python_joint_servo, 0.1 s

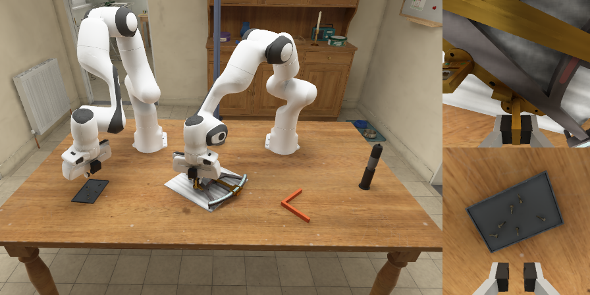R joints -54 7 34 149 -32 31 -52, 453 -506 112, -11 -18 -98, -86 50 0, 14. L joints 43 29 6 122 -7 28 -142, 430 -74 64, 1 0 -100, 29 96 0, 7. Camera 1387 28 822, -85 0 -53, -1 100 1
right.servo_j([-0.939, 0.122, 0.592, 2.606, -0.555, 0.545, -0.900])
right.gripper.move(0.014)
left.servo_j([0.746, 0.514, 0.111, 2.135, -0.122, 0.493, -2.481])
left.gripper.move(0.007)

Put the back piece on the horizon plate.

left.servo_j([0.744, 0.514, 0.112, 2.140, -0.124, 0.488, -2.480])
left.gripper.move(0.004)
